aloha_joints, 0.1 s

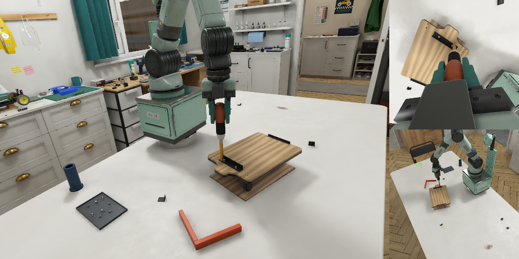R joints 3 24 -24 121 16 38 24, 363 -187 244, 0 0 -100, -89 -46 0, 34. Camera 717 -763 517, -57 71 -41, 80 59 -8
[0.053, 0.415, -0.425, 2.118, 0.275, 0.656, 0.427, 0.36]

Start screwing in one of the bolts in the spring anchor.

[0.036, 0.413, -0.423, 2.122, 0.274, 0.654, 0.446, 0.00]
